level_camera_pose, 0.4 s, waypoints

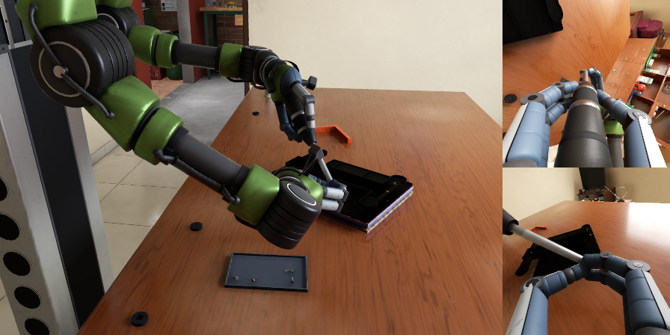R 150 379 711, 67 34 66, 65 15 -74, 0, tips 0 -3 128, 12 3 131, -12 3 131. L 104 291 788, 33 66 -67, 32 -75 -58, 19, tips 0 19 145, 12 -19 145, -12 -15 145. Base. Camera 511, -1 42 91, 100 2 0
R537595428567534566565515426000t500500500i500500500m500500500 L526573447533566433532425442019t500500500i500500500m500500500 B500500500

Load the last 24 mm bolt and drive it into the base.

R538596427567534566565515426000t500501500i500498499m500498499 L526573447533567433532426441004t500468483i500526488m500520491
